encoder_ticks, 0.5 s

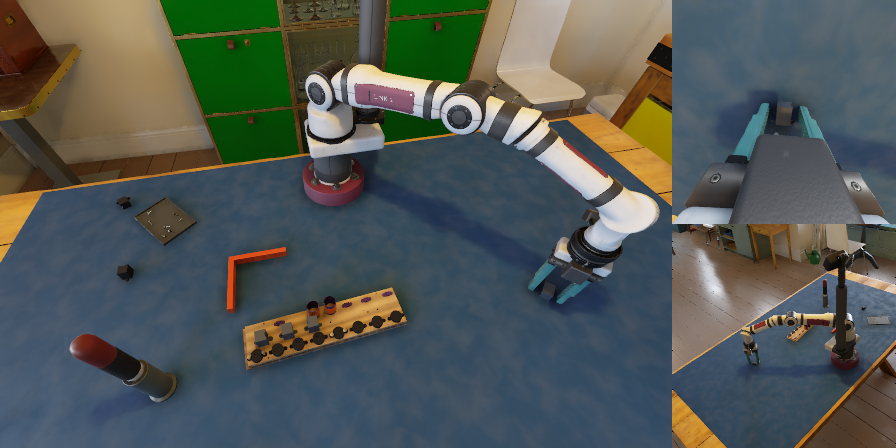R joints -41 75 37 -23 80 63, 427 376 15, 0 0 -100, -70 -71 0, 44. Camera 654 -95 614, -63 9 -77, 18 98 -3
1577,2906,2467,1788,2960,2767,44

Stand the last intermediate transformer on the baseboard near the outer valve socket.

1577,2909,2462,1788,2962,2766,4
